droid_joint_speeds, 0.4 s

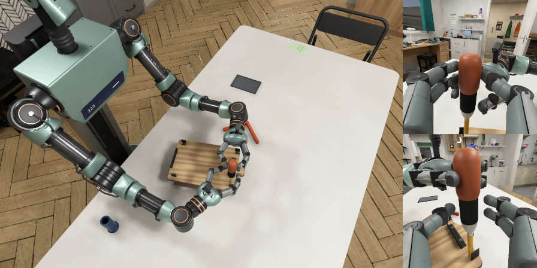R joints 37 -2 56 87 -74 3, 670 4 208, 26 97 -1, 97 -26 1, 43, tips 0 -31 145, 12 29 146, -12 29 147. L joints 33 -1 71 86 -70 15, 668 15 254, 35 -94 2, -94 -35 1, 27, tips 0 22 145, 12 -22 146, -12 -22 146. Torso joints 671. Base. Camera 828 -384 1088, -32 46 -83, 86 51 -5

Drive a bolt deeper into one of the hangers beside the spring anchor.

[0.00, 0.00, 0.02, -0.01, 0.00, 0.02, 0.65, 0.000, 0.002, 0.000, 0.000, 0.001, 0.003, 0.000, 0.000, 0.000, 0.00, 0.00, 0.02, -0.01, 0.00, 0.02, 0.90, 0.000, 0.000, 0.000, 0.000, 0.000, 0.000, 0.000, 0.000, 0.000, 0.000, 0.000, 0.000, 0.000]
